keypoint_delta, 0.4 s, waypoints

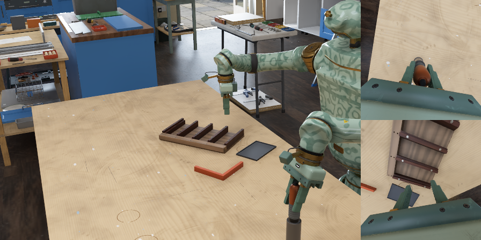R 150 697 1806, 0 100 0, 1 0 100, 50. L 254 679 1048, -29 95 -10, -33 0 94, 30. Base. Camera 1598, -2 38 93, 100 6 0

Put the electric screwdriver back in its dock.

L500501500490499530510499472
